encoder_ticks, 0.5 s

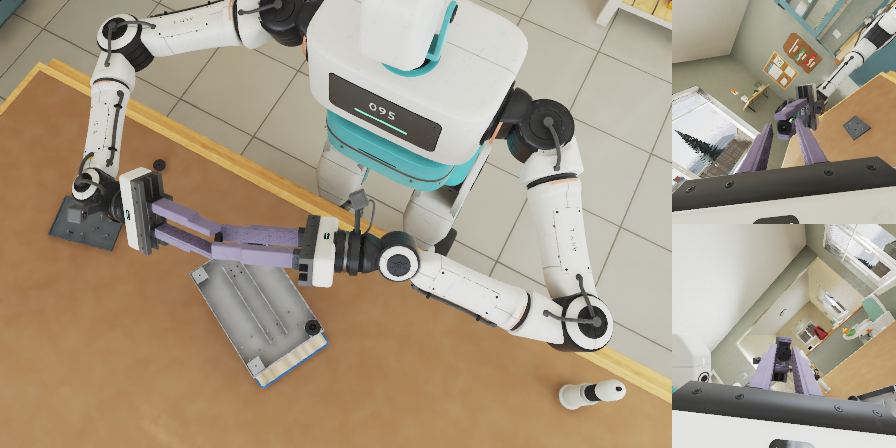R joints 66 60 -68 93 9 62 -45, 474 -120 389, -2 95 32, 59 27 -76, 28. L joints 78 39 -72 123 -144 21 8, 466 -99 389, 41 -91 1, -68 -31 -66, 42. Torso joints 299. Base. Camera 624 176 1220, -30 -16 -94, -49 87 0
2801,2727,1277,3103,2147,2752,1536,28,2935,2491,1231,3442,412,2287,2139,42,299,0,0,2048

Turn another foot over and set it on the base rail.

2800,2727,1276,3102,2148,2753,1534,25,2935,2488,1231,3439,413,2288,2138,39,300,0,0,2048
